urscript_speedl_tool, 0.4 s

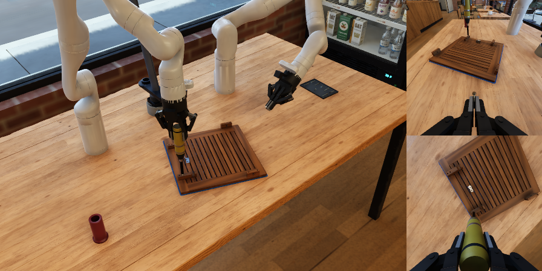R -112 800 1066, 2 100 0, 97 -2 -24, 33. L 234 912 1386, -63 61 -48, -61 -1 79, 2. Camera 1770, -2 61 80, 100 4 0

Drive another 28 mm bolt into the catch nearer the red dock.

speedl(in_tool([0.000, 0.000, 0.000, 0.00, 0.00, 0.00]), a=5) # right
rq_move(186) # right
speedl(in_tool([0.083, -0.022, 0.092, -0.02, 0.30, -0.02]), a=5) # left
rq_move(255) # left
